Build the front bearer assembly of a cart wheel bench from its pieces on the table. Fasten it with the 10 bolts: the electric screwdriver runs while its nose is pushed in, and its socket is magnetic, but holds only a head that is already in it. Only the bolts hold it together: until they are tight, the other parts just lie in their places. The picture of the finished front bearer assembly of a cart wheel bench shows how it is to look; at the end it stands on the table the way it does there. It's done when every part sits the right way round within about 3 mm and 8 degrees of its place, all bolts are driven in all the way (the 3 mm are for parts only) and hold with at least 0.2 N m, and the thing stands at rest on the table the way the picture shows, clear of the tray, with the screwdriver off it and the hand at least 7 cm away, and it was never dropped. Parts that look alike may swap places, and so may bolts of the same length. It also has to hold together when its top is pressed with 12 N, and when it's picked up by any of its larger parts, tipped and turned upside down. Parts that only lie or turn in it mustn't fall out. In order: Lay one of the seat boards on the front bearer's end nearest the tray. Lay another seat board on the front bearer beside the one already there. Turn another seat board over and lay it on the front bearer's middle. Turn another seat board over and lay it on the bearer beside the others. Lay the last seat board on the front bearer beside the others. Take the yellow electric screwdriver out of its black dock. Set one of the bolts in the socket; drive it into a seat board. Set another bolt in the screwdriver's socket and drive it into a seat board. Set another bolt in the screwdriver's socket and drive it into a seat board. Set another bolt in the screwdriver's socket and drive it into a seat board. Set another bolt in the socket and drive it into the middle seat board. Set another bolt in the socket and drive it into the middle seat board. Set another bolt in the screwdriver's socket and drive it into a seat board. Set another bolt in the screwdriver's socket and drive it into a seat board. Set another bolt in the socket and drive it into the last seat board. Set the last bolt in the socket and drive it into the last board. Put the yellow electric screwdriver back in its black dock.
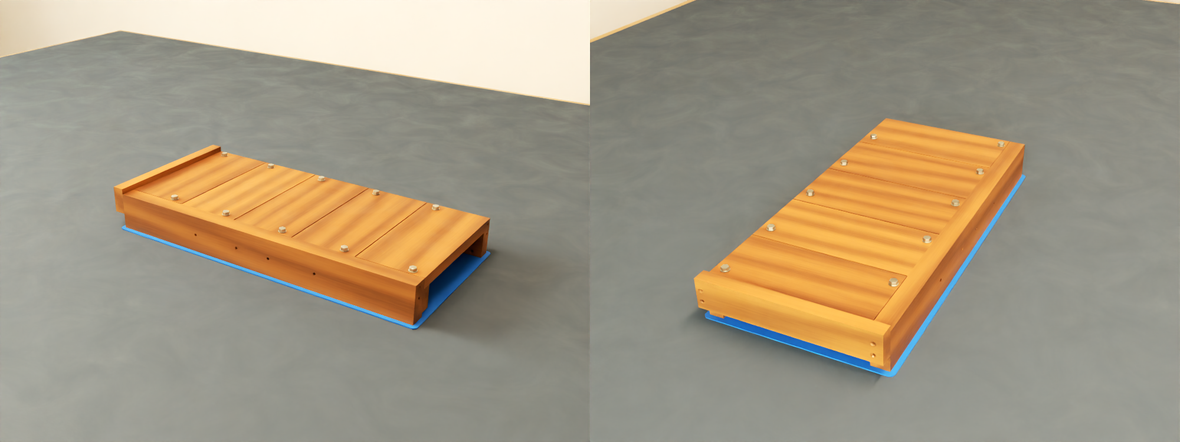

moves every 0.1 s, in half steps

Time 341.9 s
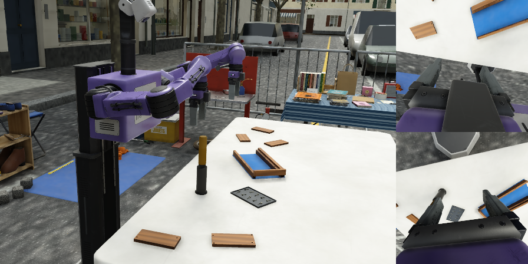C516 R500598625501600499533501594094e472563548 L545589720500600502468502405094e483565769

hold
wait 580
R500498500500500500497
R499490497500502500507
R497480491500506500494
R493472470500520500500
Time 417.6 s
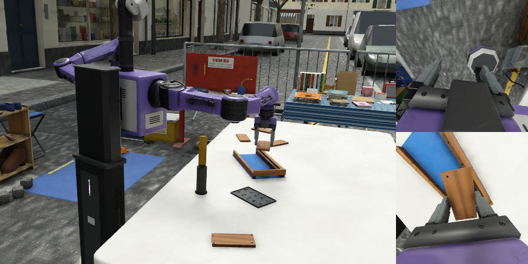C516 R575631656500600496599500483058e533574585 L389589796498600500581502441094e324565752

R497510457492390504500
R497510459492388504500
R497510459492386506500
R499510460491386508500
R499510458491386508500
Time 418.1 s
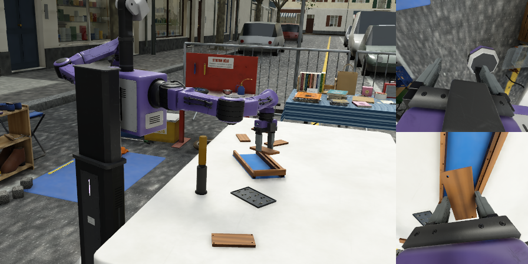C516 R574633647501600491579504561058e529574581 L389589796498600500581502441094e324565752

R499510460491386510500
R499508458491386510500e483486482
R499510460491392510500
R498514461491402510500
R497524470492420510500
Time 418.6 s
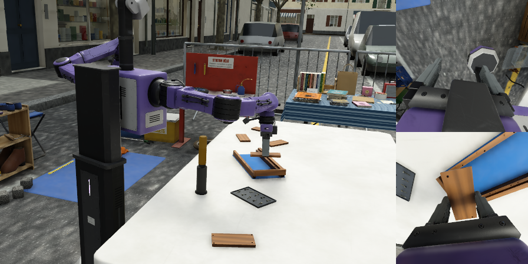C516 R574635638504599486509514599058e526572577 L389589796498600500581502441094e324564752

R499530479494444506500
R498538487496466505500
R497540495
R496536499
R498528499
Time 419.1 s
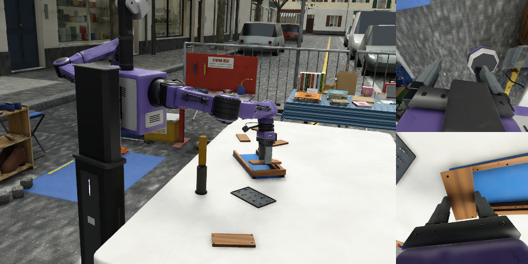C516 R574643636504599484482516597058e525572577 L389589796498600500581502441094e324564752

R499518497
hold
R500502500
hold
R500500500500498500500
hold
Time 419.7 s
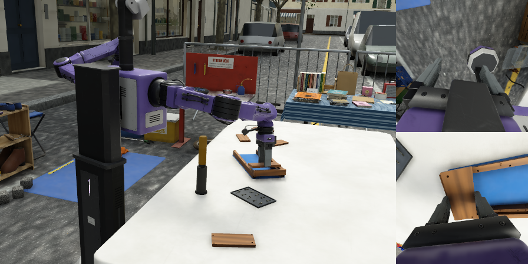C516 R574645635504599484482516597058e525572577 L389589796498600500581502441094e324564752

hold
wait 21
R502500501
R504502501502500501500
R503506503
R503508503503500499500
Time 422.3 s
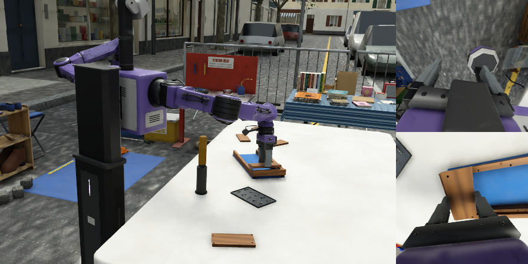C516 R574646635504599485481516597058e526572577 L389589796498600500581502441094e324564752

R501510503503500499500
R502510501
R500508500
R502506501
R502504501
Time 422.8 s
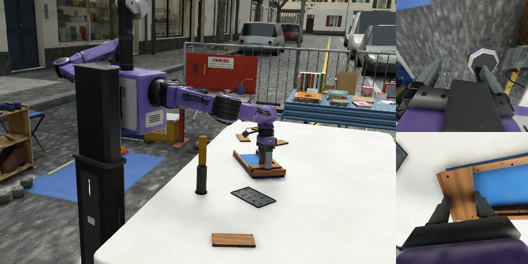C516 R574648636504599486481515597058e526572577 L389589796498600500581502441094e324564752

R503502499
R503502499
R501504498
R501506498
R501506498
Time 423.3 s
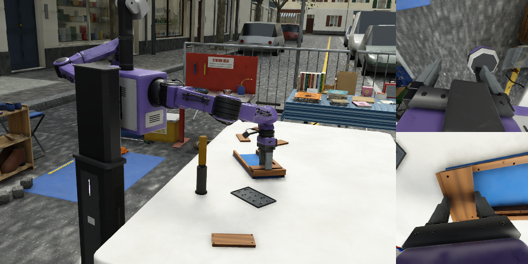C516 R575648636504599486481515597058e526572577 L389589796498600500581502441094e324564752

R502506501
hold
R502506501
hold
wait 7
R500506500500500500515
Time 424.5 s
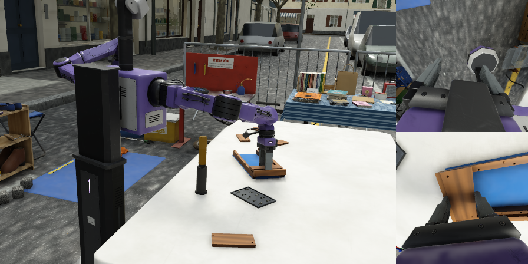C516 R575649636504599486481515597058e526572578 L389589796498600500581502441094e324564752

R500506500500500500508
hold
hold
hold
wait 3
R501502503
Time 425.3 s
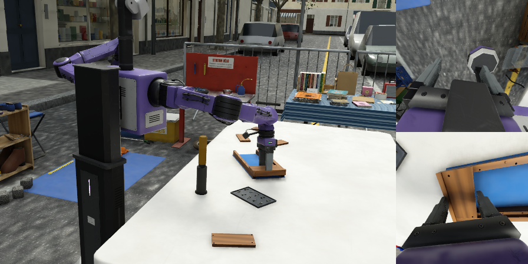C516 R575649635504599485481516597067e526572578 L389589796498600500581502441094e324564752

R501500503
R499490502506500502500
R496478501508500501500
R492464498514500502500
R487456494518500504500
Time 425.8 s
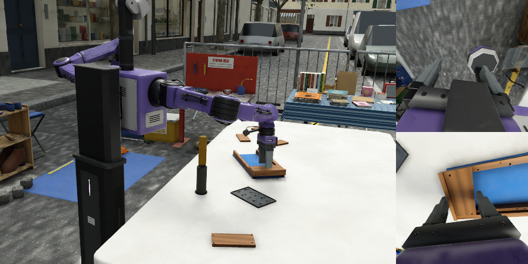C516 R574645635503599490481510598066e524572576 L389589796498600500581502441094e323564752

R487456494518500504500
R491464495516500503500
R494476498512500502500
hold
hold
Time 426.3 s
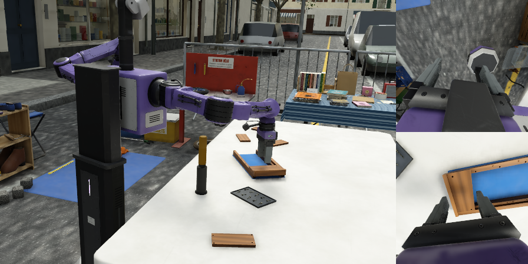C516 R572639634501600500481501598066e519572571 L389589796498600500581502441094e324564752

hold
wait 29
R500500500500500500476
R502504501
R502512501500500500465
R505522504
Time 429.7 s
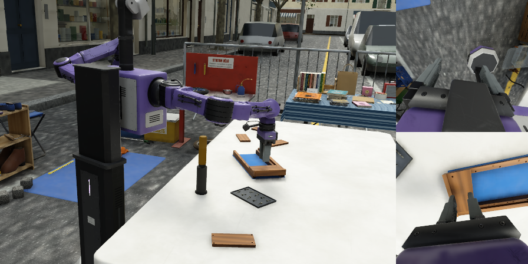C516 R573640634501600500481501598024e519573571 L389589796498600500581502441094e324564752

R507530504
R507532504499502502500
R507532504
R506528502
R504522501
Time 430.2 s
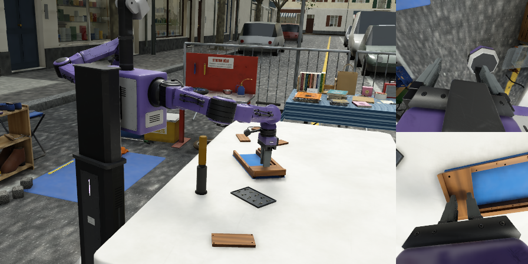C516 R574646635500600499482501598024e521573573 L389589796498600500581502441094e324564752

R503516499
R501512498
R501508498
hold
R502502501
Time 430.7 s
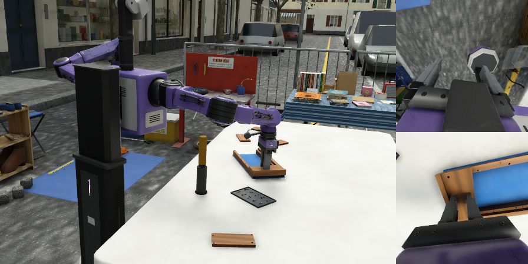C516 R574649635500600499482501598024e522573574 L389589796498600500581502441094e324564752

R504500501
hold
R502500501
hold
R500502500
hold
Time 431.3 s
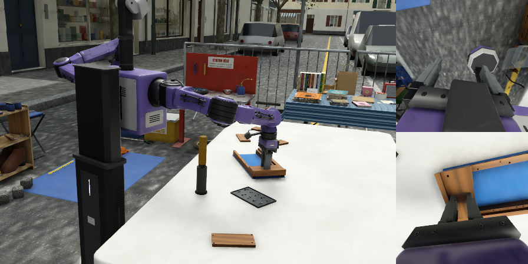C516 R575649635501600499482501598024e522573574 L389589796498600500581502441094e324564752

R499502502500500500504
R499498502
R499494502500500500531
R497484501
R499472491498500499514
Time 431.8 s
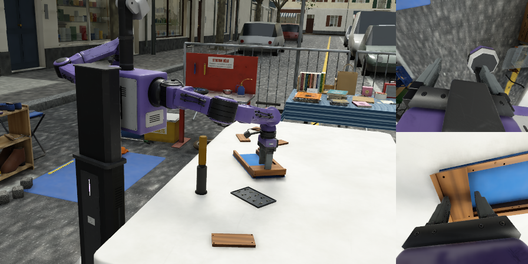C516 R574648637501600500481500598066e522574574 L389590797498600500581502441094e323564752

R494458485498500499500
R489454490 L501498496
R489460496 L500500500
R492468499
R496482501
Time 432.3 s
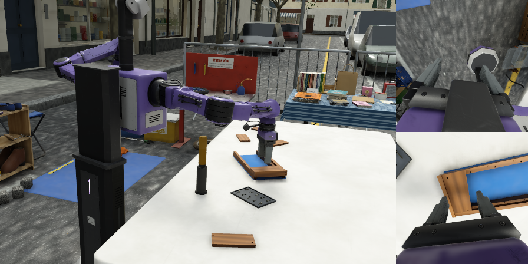C516 R573639635501600499482501598066e519573572 L389589796498600500581502441094e324564752

R498492499
hold
hold
hold
hold
L500500500
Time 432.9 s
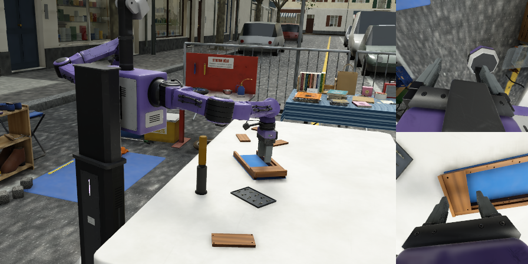C516 R572639635501600499482501598066e519573572 L389589796498600500581502441094e323564752

hold
hold
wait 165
R499500497 L502500501 B500500498
R499500491500502500500 L508500502500502500500 B500500491
R497500478500504500500 L520500504500504500500 B500500482
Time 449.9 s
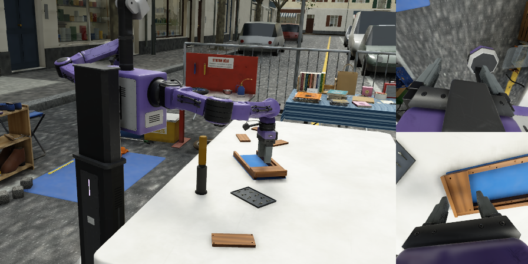C516 R572639632501600499484501599066e518573571 L392589797498600500579502439094e325564753

R495500463500506500500 L534500505500506500500 B500500472
R493500451500508500500 L545498504500508500500 B500500464
R490500446500510500500 L550500502500510500500 B500500456
R488500448500510500500 L550500502500510500500 B500500448
R487500449500510500500 L547500499500510500500 B500500441
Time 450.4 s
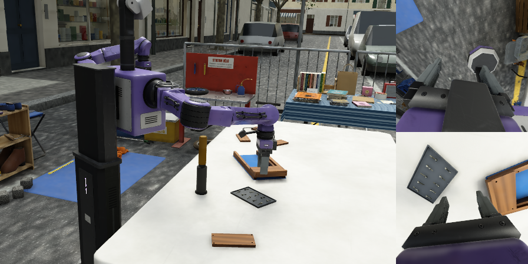C516 R564639597501600499506501600066e499573553 L425589798498600500564502423094e346558768

R486500453500508500500 L545498498501508498500 B500500435
R484500459500508500500 L540500494501508498500 B500500430
R482500465500508500500 L536500493501508498500 B500500425
R481500468 L530500491 B500500422
R483500475500506500500 L526500492500506500500 B500500419
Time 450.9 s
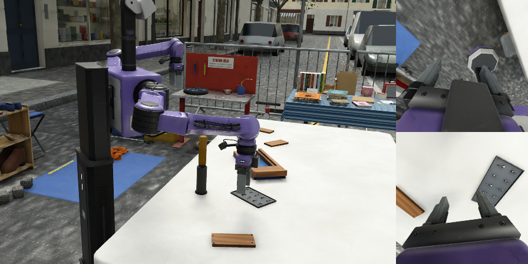C516 R538639552500600499537501593066e462572534 L471589787498600501536501407094e385553782

R485500480 L520500492 B500500417
R488500486500504500500 L515500492e514500502 B500500416
R490500491 L508498494501502498500 B500500417
R495500496 B500500418
R501500503 L497500501 B500500421
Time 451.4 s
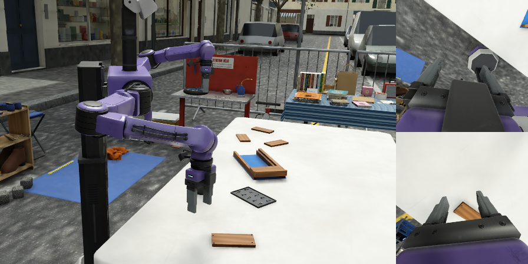C516 R500639517500600499566501576066e421572526 L512589761499600502504502400094e429553785

R506500506500498500500 L494500504500498500500 B500500424
R512500508 L491500510 B500500428
R518498510500496500500 L487500515500496500500 B500500433
R523498512500496500500 L483500520500496500500 B500500439
R529498514500494500500 L482500523500494500500 B500500446
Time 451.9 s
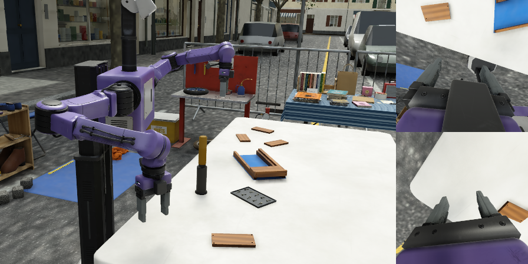C516 R467639502500600499581501559066e391572527 L534589736499600502481502402094e461554778

R535500514500494500500 L480500529500494500500 B500500454
R541500516500492500500 L477500532500492500500 B500500462
R544500514500492500500 L475500536500492500500 B500500470
R547500516500490500500 L474500540500490500500 B500500478
R549500516500490500500 L474500542500490500500 B500500488
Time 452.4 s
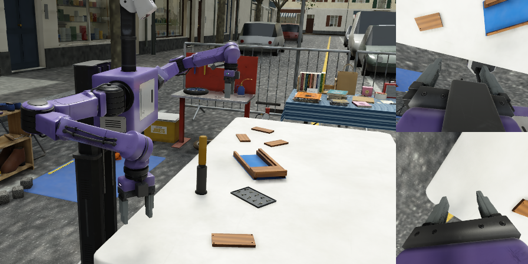C516 R458639499500600499584501554066e380572527 L539589729500600502475502403094e472558774

R553498517500490500500 L473500544500490500500
R551498517500490500500 L474500542499490502500
R540498513500492500500 L479500533
R525500508 L485500520
R513500504 L491500510502498501500
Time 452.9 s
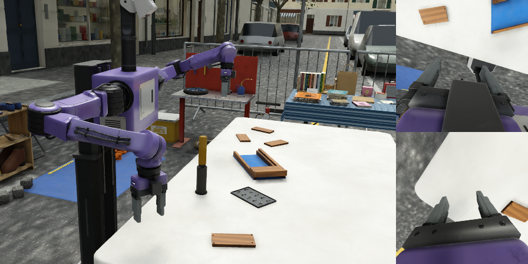C516 R467639502499600499581501558066e387573523 L535589736499600501480501402094e467564777

hold
hold
hold
hold
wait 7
L500500500500500500494
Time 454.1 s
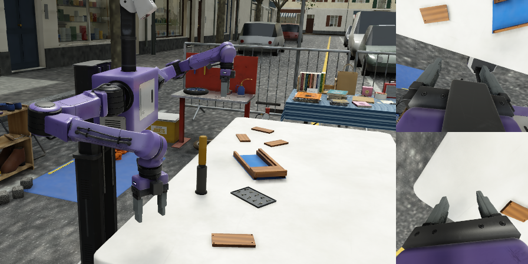C516 R467639502500600499581501559066e387573523 L534589737499600502481502402093e467564777

L504508506500506500500
L512520514500514500494
L526540530500530500500
L539556542500544500494
L549572556500556500500
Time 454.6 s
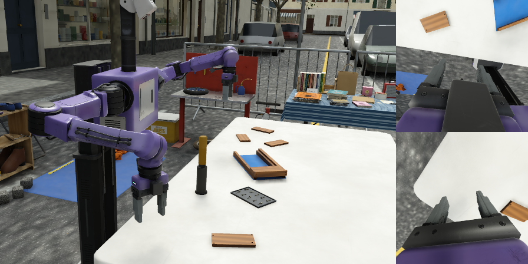C516 R467639502500600499581501559066e387573523 L539596742499600502463502407076e467565777

L553582564500564500495
L558588567500570500500
L560592568501572498500
L562594569501572498500
L564596569501572498500
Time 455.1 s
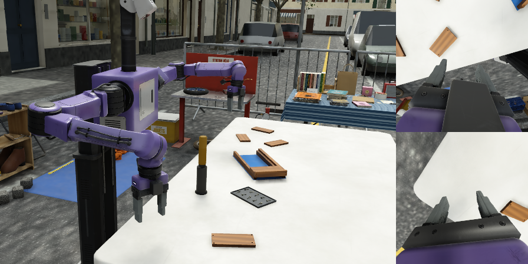C516 R467639502500600499581501559066e387573523 L552615756499600502422501437071e470565776

L565594570501572498500
L564592569501572498500
L557586563499566497500
L547584555499558497500
L534578543501542496500
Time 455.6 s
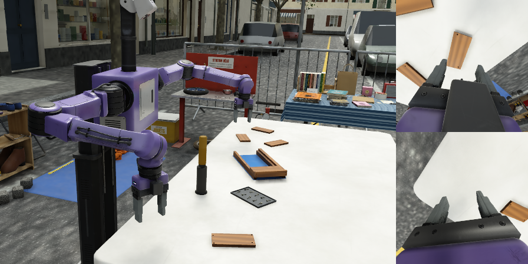C516 R467639502500600499581501559066e387573523 L564635769500600501402500481071e480563771

L522572528501526496500
L510558514501514498500
L504542506
L501524503
hold
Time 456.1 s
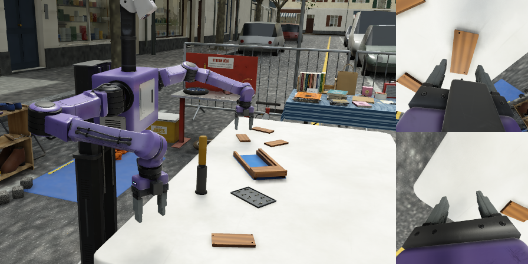C516 R467639502500600499581501559066e387573523 L566645772501600501400501490071e485566768

hold
hold
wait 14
L501502498
L501506498
L501514496
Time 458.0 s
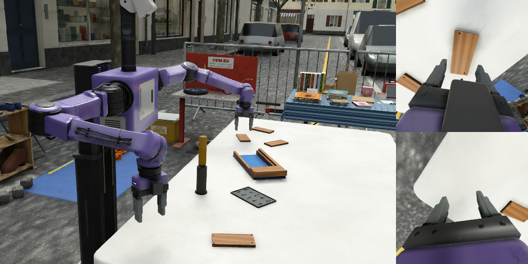C516 R467639502500600499581501559066e387573523 L566646772501600501401501490071e485566768

L502524494
L501534492
L501540492
L500540494
L499534496
